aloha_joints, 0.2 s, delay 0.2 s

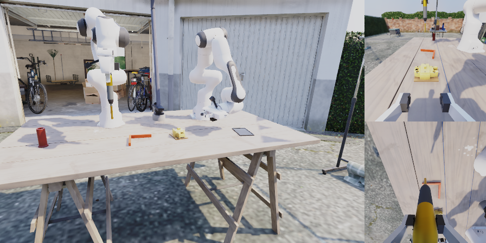R joints 19 -30 -17 144 -9 66 -73, 450 -360 353, -1 0 -100, -99 16 0, 31. L joints 33 22 -37 154 94 93 9, 402 201 122, 8 -98 -17, -100 -9 0, 45. Camera 1570 -379 448, -90 33 -28, 34 94 2
[0.581, 0.388, -0.641, 2.684, 1.643, 1.622, 0.153, 0.56, 0.326, -0.524, -0.291, 2.513, -0.163, 1.147, -1.267, 0.38]

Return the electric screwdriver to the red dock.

[0.580, 0.388, -0.641, 2.684, 1.642, 1.622, 0.153, 0.56, 0.243, -0.561, -0.456, 2.510, -0.266, 1.166, -1.445, 0.00]
